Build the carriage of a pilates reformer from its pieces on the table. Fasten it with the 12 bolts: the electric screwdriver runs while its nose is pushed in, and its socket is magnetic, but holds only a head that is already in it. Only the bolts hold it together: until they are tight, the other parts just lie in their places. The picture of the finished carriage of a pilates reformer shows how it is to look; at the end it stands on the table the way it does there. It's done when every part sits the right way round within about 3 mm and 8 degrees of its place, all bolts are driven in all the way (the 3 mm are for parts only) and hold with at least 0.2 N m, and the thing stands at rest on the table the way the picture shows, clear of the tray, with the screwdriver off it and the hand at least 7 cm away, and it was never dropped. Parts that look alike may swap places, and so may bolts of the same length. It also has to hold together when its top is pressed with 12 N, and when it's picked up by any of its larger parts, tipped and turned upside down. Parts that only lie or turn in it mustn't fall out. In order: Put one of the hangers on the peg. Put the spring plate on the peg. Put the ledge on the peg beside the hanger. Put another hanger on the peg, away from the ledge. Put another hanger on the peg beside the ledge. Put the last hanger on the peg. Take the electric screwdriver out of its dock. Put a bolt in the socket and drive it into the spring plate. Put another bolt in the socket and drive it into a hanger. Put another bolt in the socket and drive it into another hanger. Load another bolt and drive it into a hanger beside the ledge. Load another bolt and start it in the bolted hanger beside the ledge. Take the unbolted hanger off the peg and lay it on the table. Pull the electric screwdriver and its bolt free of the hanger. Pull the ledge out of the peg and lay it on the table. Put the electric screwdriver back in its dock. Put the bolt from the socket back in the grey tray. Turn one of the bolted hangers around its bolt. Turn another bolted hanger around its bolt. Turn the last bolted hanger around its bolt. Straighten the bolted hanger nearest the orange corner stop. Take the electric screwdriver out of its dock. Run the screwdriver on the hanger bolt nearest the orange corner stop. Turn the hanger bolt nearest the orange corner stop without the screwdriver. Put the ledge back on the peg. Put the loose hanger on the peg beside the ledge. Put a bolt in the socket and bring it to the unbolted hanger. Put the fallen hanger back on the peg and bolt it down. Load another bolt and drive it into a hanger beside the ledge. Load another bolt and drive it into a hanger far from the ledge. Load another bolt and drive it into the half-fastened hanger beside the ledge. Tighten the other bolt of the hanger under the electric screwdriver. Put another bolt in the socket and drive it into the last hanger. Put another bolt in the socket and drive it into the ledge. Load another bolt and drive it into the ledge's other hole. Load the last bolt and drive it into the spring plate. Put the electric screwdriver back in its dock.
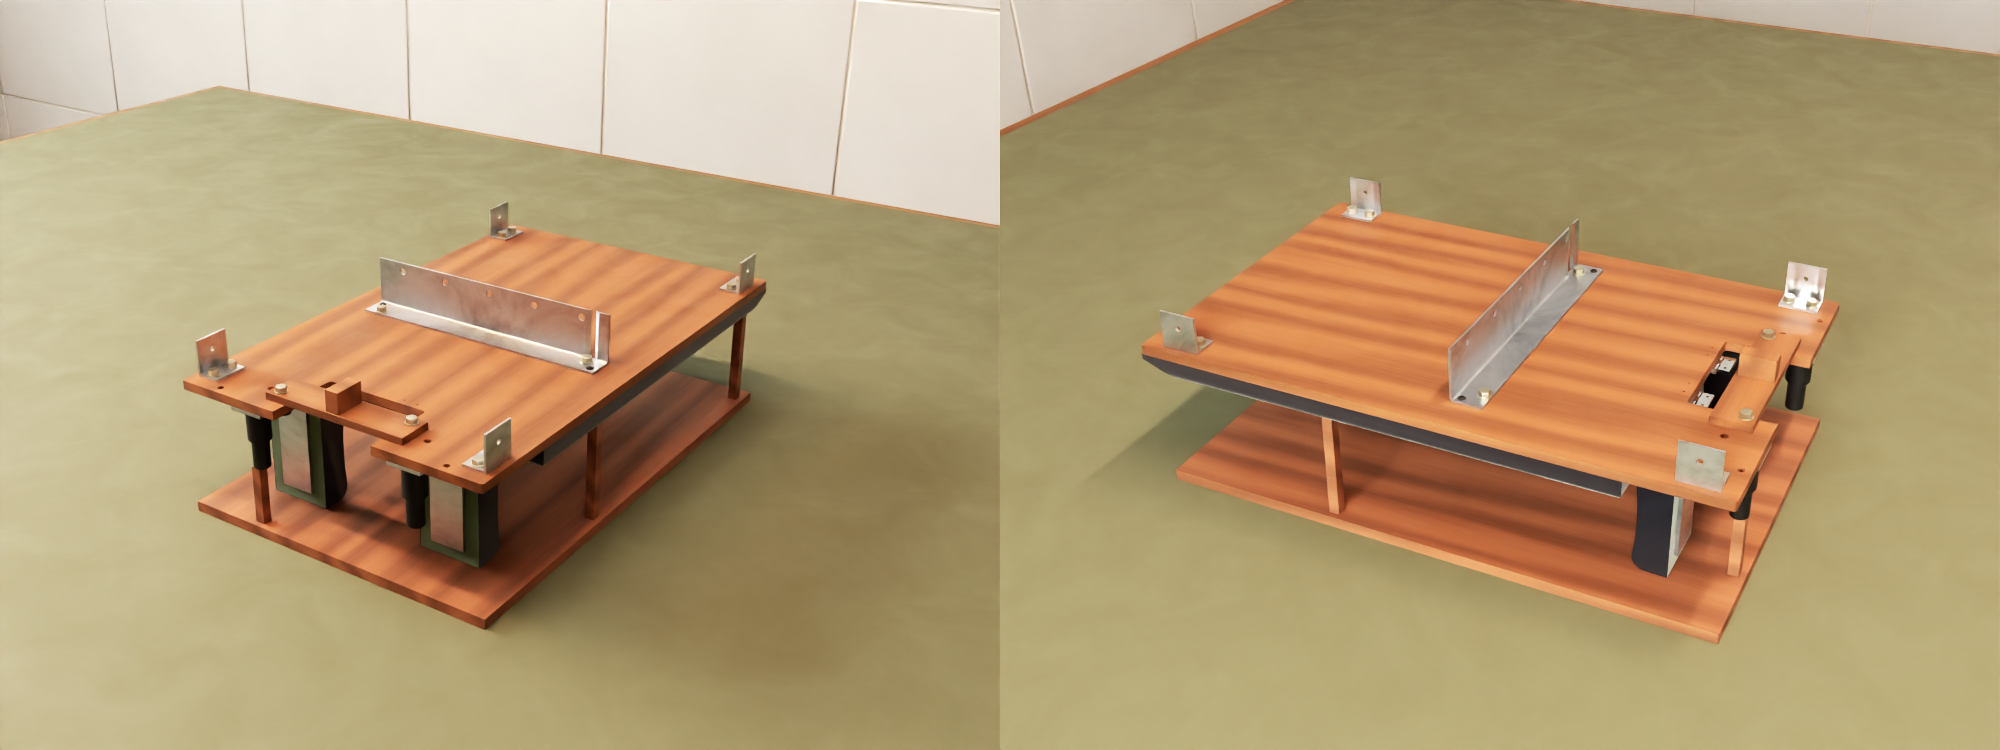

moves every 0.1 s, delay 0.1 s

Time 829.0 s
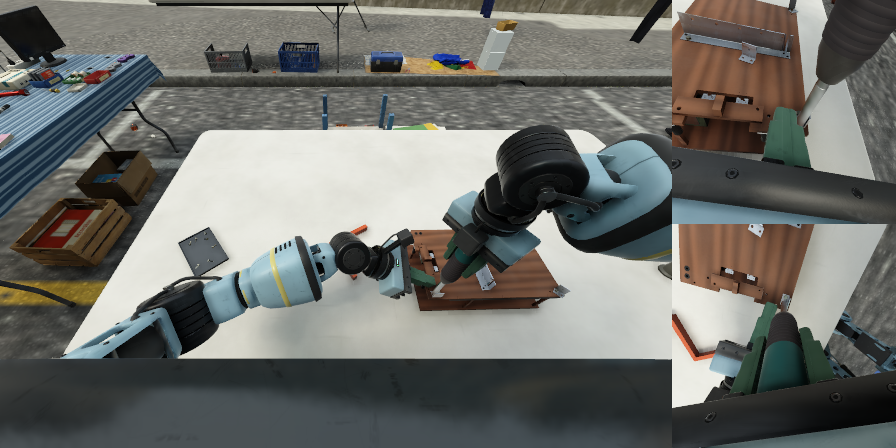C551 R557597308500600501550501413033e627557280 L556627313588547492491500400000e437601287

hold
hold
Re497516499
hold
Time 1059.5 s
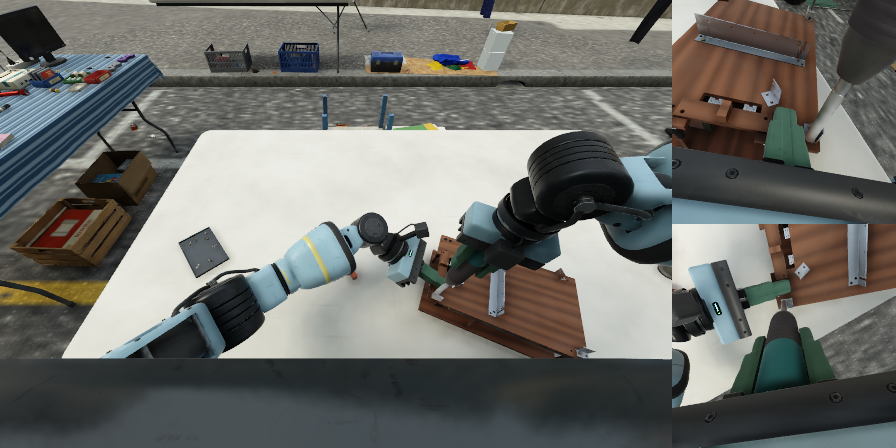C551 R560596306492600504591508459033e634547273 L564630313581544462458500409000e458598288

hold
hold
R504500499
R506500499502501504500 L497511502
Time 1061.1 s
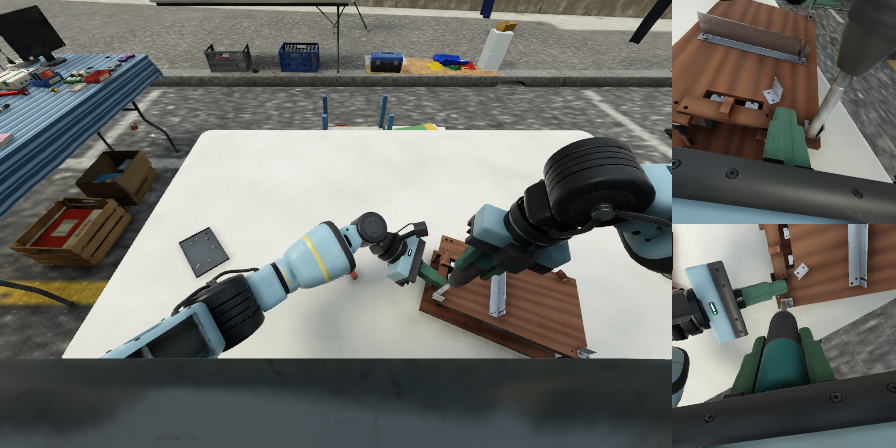C551 R562596305489599506591512459033e637547268 L563630313581544462458500409000e458597288

hold
hold
hold
hold
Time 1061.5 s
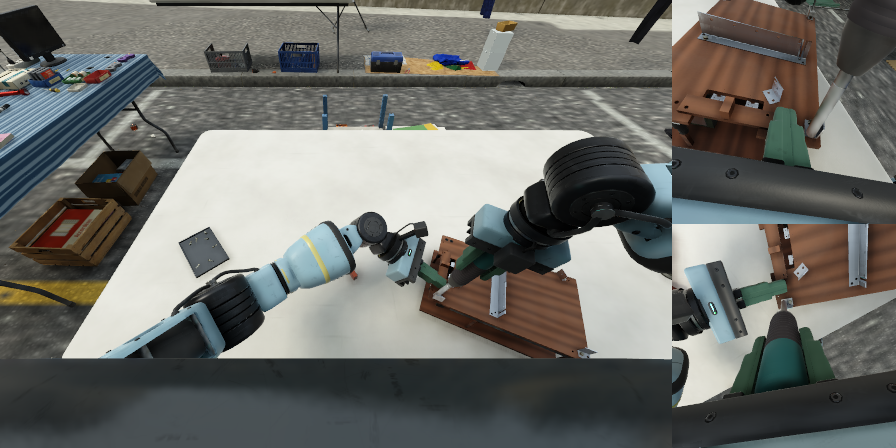C551 R562596305490599505591512459033e637547268 L563630313581544462458500409000e458597288

hold
hold
hold
hold
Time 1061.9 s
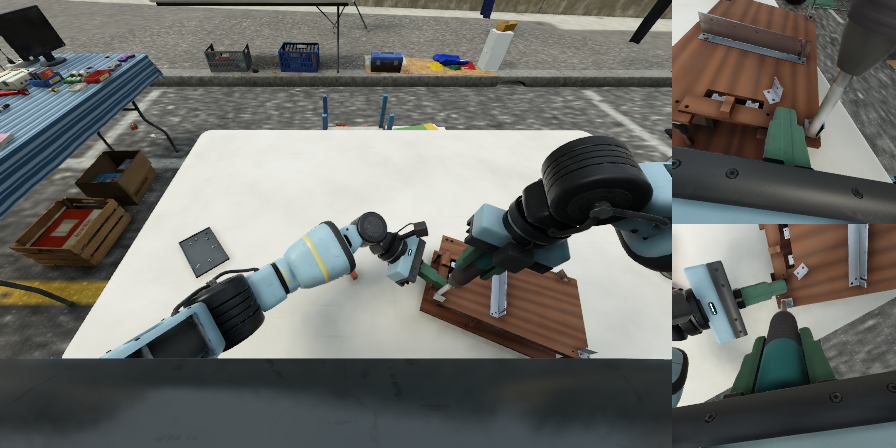C551 R562596305490599505591511459033e637547269 L563629313581544462458500409000e458597288

hold
hold
R504502499
R504501499
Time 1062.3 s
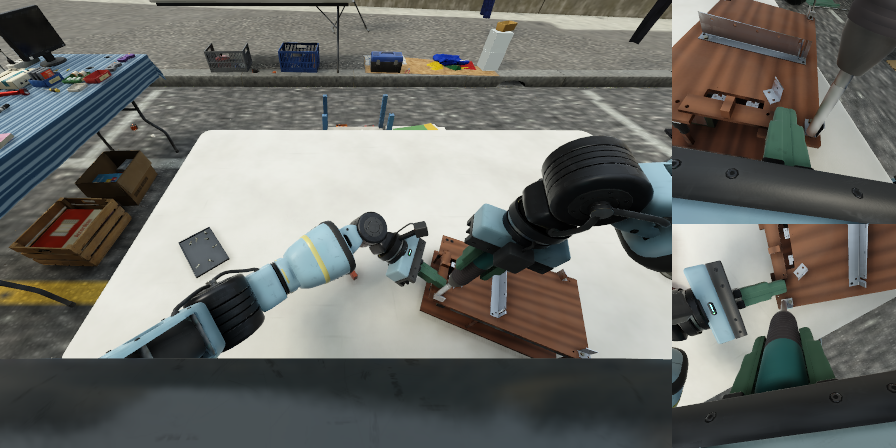C551 R562596305490599505591511459033e637547269 L563629313581544462458500409000e458597288

hold
hold
hold
hold
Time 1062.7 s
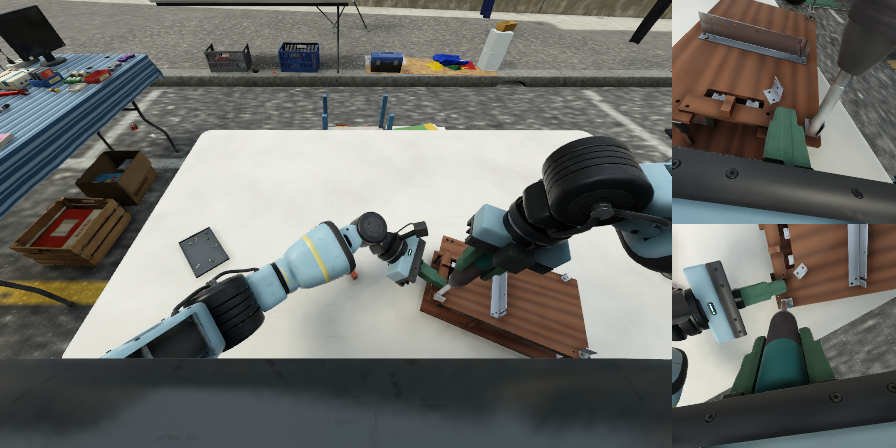C551 R562596305490599505591511459033e637547269 L563629313581544462458500409000e458597288

R504501500
hold
hold
hold
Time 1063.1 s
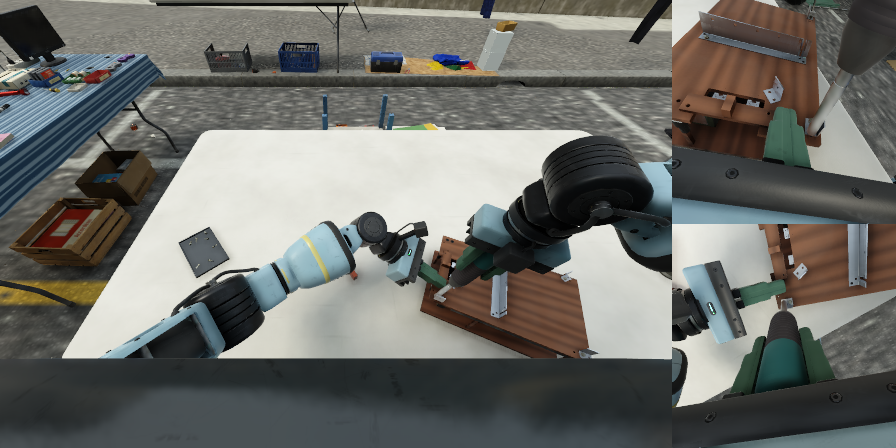C551 R562596305490599505591511459033e637547269 L563629313581544462458500409000e458597288

hold
hold
hold
hold
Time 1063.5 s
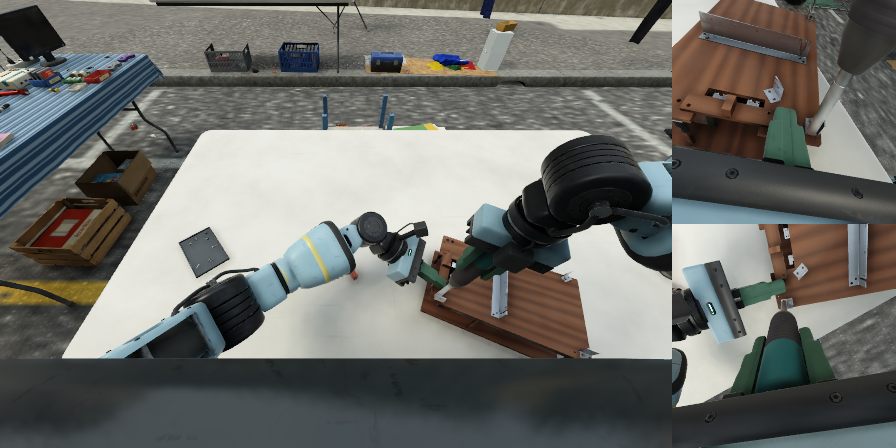C551 R562596305490599505591511459033e637547269 L563629313581544462458500409000e458597288

hold
hold
hold
hold
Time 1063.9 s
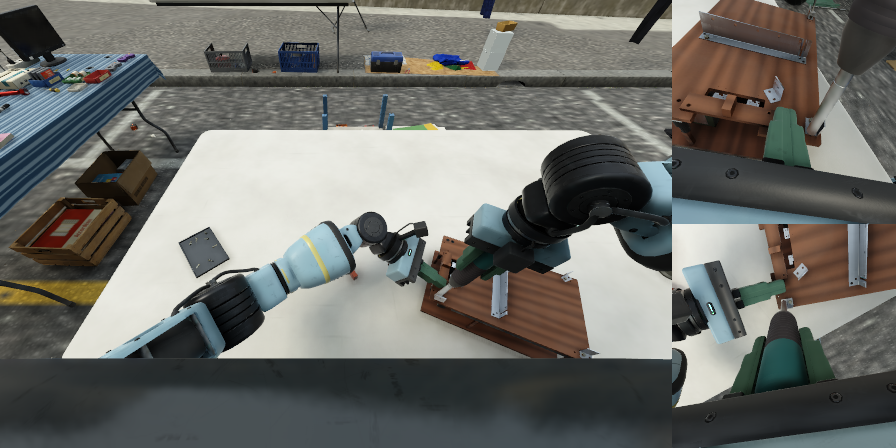C551 R562596305490599505591511459033e637547269 L563629313581544462458500409000e458597288

hold
hold
hold
hold
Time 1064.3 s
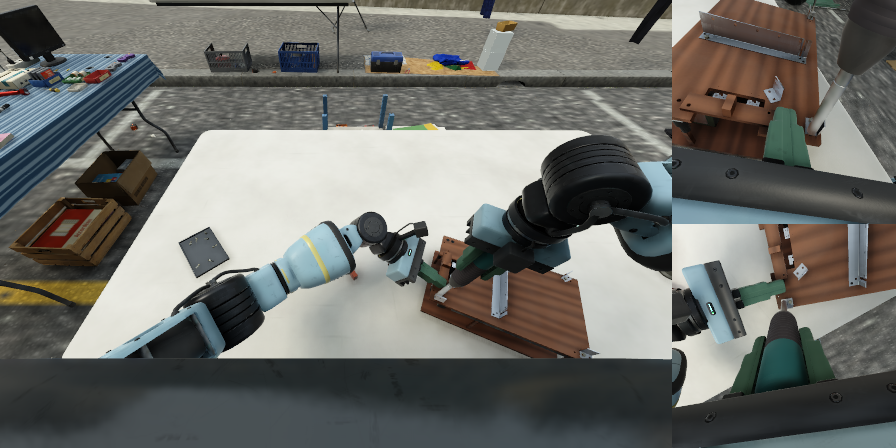C551 R562596305491599505591511459033e637547269 L563629313581544462458500409000e458597288

hold
hold
hold
hold
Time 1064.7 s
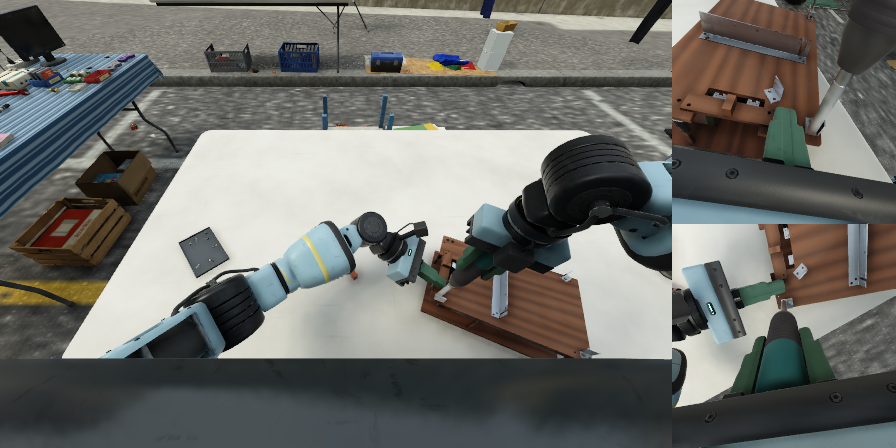C551 R562596305490599505591511459033e637547269 L563629313581544462458500409000e458597288

hold
hold
hold
hold
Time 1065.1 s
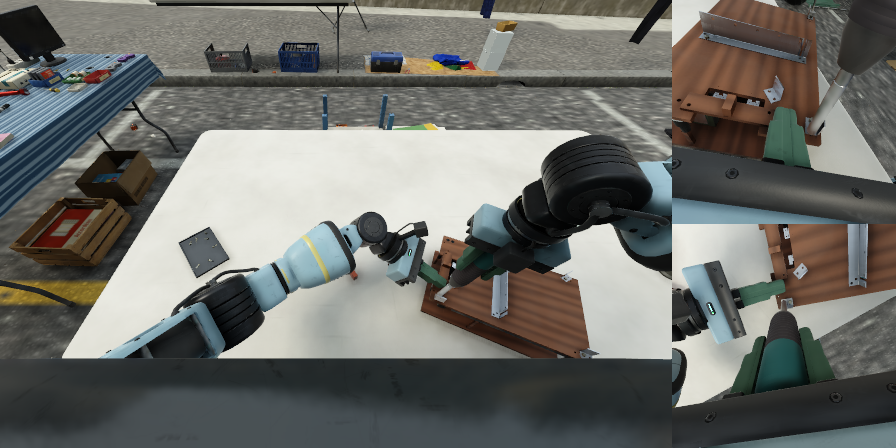C551 R562596305490599505591511459033e637547269 L563629313581544462458500409000e458597288

R505501499503500506500 L499512500
R507501498503500507500 L499513500
R508500498504501509500
R509501497504501509500
